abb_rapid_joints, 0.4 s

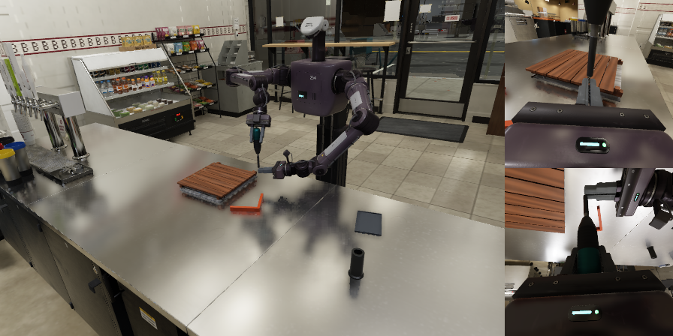R joints 95 29 -90 108 -67 -21 135, 538 14 249, 50 29 -82, -50 87 0, 36. L joints 65 42 -124 90 40 12 -111, 522 17 88, 50 -86 -13, -87 -50 0, 2. Torso joints 719. Base. Camera 1479 1051 751, -60 -68 -42, -73 68 -6
T_ROB_R: MoveAbsJ [95.5,28.6,-90.4,107.5,-66.7,-21.1,135.3], vmax, fine, tool0;
T_ROB_R: g_MoveTo 36.1;
T_ROB_L: MoveAbsJ [64.8,41.9,-124.1,90.0,39.9,11.8,-111.0], vmax, fine, tool0;
T_ROB_L: g_MoveTo 1.5;
Set_torso [719.0];
Set_base [0.0,0.0,0.0];

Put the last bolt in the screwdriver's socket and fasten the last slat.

T_ROB_R: MoveAbsJ [95.3,28.9,-90.5,107.5,-66.5,-21.2,134.9], vmax, fine, tool0;
T_ROB_R: g_MoveTo 26.4;
T_ROB_L: MoveAbsJ [64.7,41.9,-124.1,90.0,40.2,12.0,-111.0], vmax, fine, tool0;
T_ROB_L: g_MoveTo 0.0;
